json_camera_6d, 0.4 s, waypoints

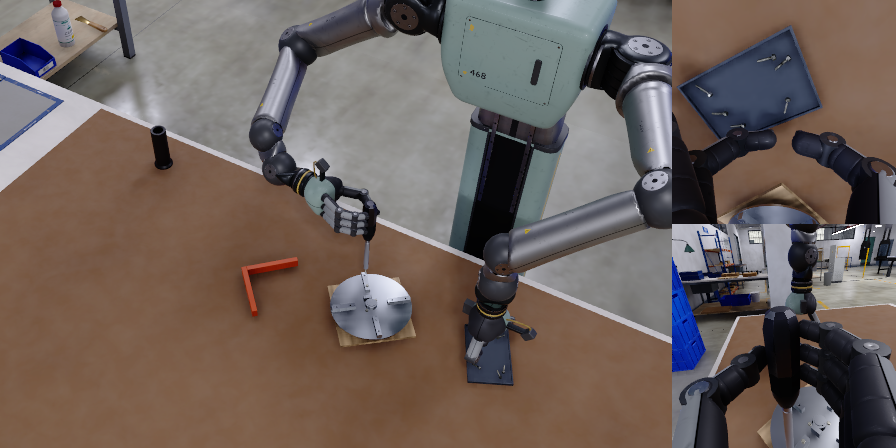R 64 -16 1733, 81 46 -36, -58 57 -59, 23, tips 0 -21 145, 23 19 146, 0 19 146, -23 18 147. L 300 260 1699, 0 66 75, -55 63 -55, 12, tips 0 16 129, 23 -98 133, 0 -14 131, -23 -103 129. Base. Camera 1477, 2 -68 -73
{"right": {"position": [0.064, -0.016, 1.733], "rotation": [0.066, -0.684, -0.726, -0.578, 0.567, -0.587], "gripper": 0.023, "thumb": [0.000, -0.021, 0.145], "index": [0.023, 0.019, 0.146], "middle": [0.000, 0.019, 0.146], "ring": [-0.023, 0.018, 0.147]}, "left": {"position": [0.300, 0.260, 1.699], "rotation": [0.836, 0.413, -0.361, -0.548, 0.626, -0.555], "gripper": 0.012, "thumb": [0.000, 0.016, 0.129], "index": [0.023, -0.098, 0.133], "middle": [0.000, -0.014, 0.131], "ring": [-0.023, -0.103, 0.129]}, "base": [0.000, 0.000, 0.000]}

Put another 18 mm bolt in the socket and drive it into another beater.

{"right": {"position": [0.064, -0.016, 1.732], "rotation": [0.066, -0.686, -0.725, -0.578, 0.566, -0.588], "gripper": 0.008, "thumb": [0.000, 0.006, 0.132], "index": [0.023, 0.005, 0.141], "middle": [0.000, 0.007, 0.142], "ring": [-0.023, 0.004, 0.142]}, "left": {"position": [0.298, 0.291, 1.730], "rotation": [0.835, 0.413, -0.363, -0.550, 0.627, -0.552], "gripper": 0.012, "thumb": [0.000, 0.016, 0.129], "index": [0.023, -0.104, 0.127], "middle": [0.000, -0.014, 0.131], "ring": [-0.023, -0.102, 0.130]}, "base": [0.000, 0.000, 0.000]}
